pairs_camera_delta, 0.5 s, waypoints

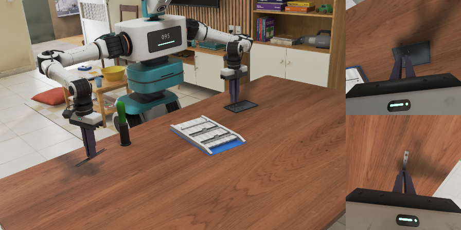R -304 144 1404, 7 92 39, -82 -17 55, 7. L 306 -77 1872, 8 92 39, 88 -25 40, 11. Base. Camera 722, -7 -92 -39

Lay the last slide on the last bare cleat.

R: position x=+108 y=-23 z=+28 rotation rx=+0.2 ry=+6.8 rz=+2.7 grip=-7 | L: position x=+0 y=+6 z=+3 rotation rx=-0.3 ry=+0.1 rz=+0.4 | base forward=+0 left=+0 turn_left=+0.0
